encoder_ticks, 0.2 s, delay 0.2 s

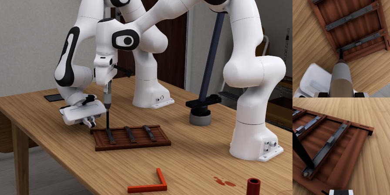R joints 4 30 7 133 83 55 20, 489 -146 43, -8 85 -52, 100 9 0, 0. L joints -80 -25 128 115 25 52 -11, 435 -100 213, -1 1 -100, 71 71 0, 32. Camera 1359 1529 774, -54 -78 -31, -83 56 2
2095,2392,2124,3566,2994,2676,2276,0,1133,1760,3503,3356,2332,2644,1922,32

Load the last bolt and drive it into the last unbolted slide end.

2095,2392,2124,3566,2994,2676,2276,0,1131,1757,3505,3359,2335,2639,1919,0
